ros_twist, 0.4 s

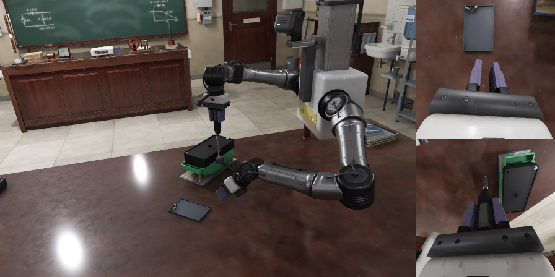R 509 119 327, 0 0 -100, 80 -60 0, 29. L 517 330 103, 59 -33 -73, -64 -75 -18, 18. Base. Camera 592 1327 779, -3 -91 -41, -100 6 -6

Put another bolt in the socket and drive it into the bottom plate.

right_twist: {linear: {x: 0.011, y: -0.010, z: -0.001}, angular: {x: 0.00, y: 0.00, z: 0.00}}
right_gripper: {position: 0.000}
left_twist: {linear: {x: 0.011, y: 0.013, z: -0.002}, angular: {x: -0.12, y: 0.15, z: 0.22}}
left_gripper: {position: 0.018}
cmd_vel: {linear: {x: 0.000, y: 0.000}, angular: {z: 0.000}}
